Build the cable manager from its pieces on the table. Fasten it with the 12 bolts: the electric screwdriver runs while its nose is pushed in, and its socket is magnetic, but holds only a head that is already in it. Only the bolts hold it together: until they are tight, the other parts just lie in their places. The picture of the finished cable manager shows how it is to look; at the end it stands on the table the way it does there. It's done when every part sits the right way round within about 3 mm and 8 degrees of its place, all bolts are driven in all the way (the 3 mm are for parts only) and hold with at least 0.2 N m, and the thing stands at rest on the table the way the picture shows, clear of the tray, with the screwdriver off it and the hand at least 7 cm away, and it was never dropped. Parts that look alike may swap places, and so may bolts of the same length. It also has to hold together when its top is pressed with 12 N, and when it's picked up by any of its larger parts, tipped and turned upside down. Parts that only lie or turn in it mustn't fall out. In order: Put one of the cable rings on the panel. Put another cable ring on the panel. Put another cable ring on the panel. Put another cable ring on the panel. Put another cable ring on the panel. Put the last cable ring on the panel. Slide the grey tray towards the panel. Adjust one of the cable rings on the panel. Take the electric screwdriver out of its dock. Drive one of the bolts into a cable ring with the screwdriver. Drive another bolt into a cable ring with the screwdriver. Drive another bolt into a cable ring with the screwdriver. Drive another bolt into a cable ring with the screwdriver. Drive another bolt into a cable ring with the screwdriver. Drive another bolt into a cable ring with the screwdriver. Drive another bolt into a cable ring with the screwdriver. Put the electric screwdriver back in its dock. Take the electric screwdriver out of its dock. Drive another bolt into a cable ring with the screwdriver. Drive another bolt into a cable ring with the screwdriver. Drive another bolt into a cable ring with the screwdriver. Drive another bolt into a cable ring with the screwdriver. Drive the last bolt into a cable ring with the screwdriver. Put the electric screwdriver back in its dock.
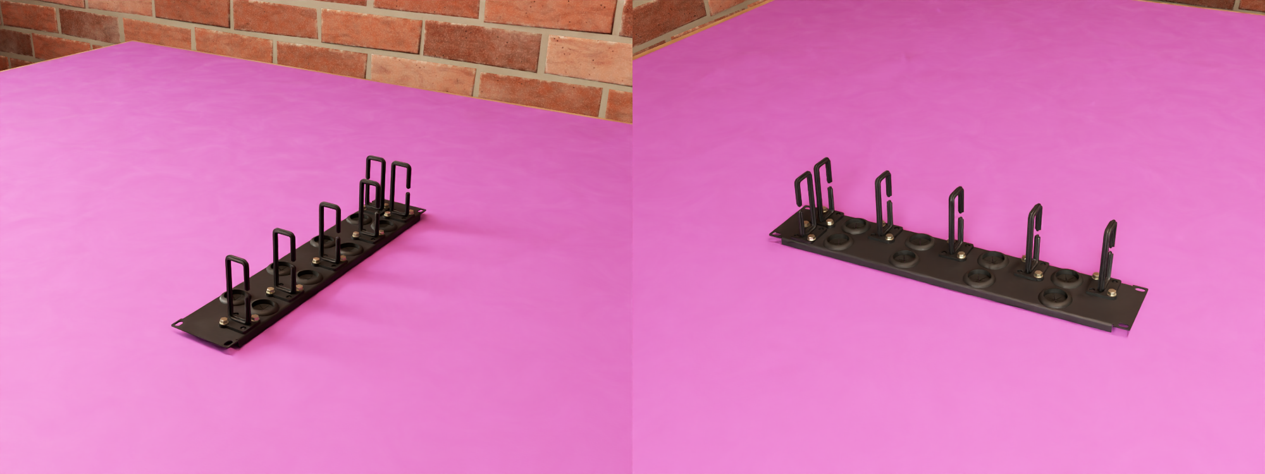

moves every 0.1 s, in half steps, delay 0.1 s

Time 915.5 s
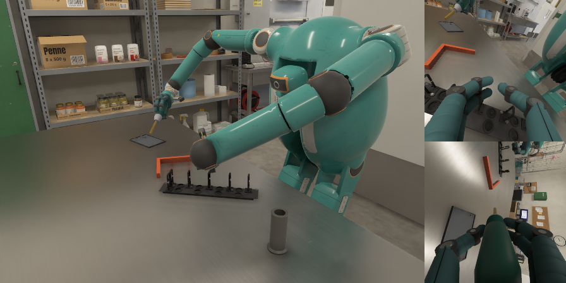C521 R440596583480536409494407464026t500478645i512521646m488519646e502520628 L499600465508547588597477504008t500513646i512489647m488488646e560537409

R520530572502516496500
R519530567505514496500
R516528551503510497500
R512524534503506497500
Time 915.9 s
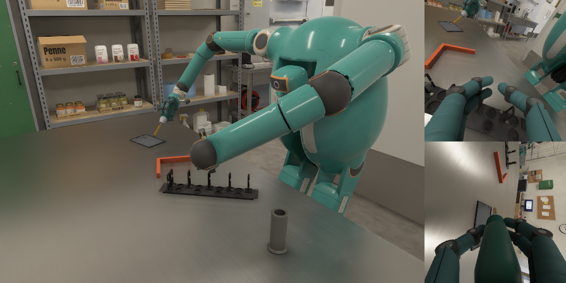C521 R444603598471539413487408463026t500478645i512521646m488519646e505522630 L499600465508547588597477504008t500513646i512489647m488488646e560537409

R510520518502504499500
R505514506
R503510500
hold
